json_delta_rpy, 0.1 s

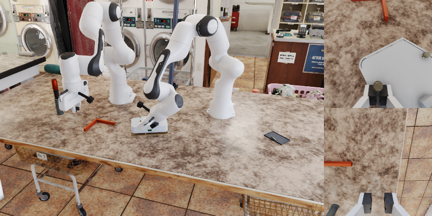R 620 -321 202, 0 0 -100, 100 -2 0, 17. L 451 -29 77, -10 -76 -64, -99 13 1, 4. Camera 1658 477 808, -85 -28 -44, -31 95 0

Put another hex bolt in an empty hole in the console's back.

{"left": {"position": {"x": -0.1, "y": -0.4, "z": -0.2}, "grip": 0.01}}
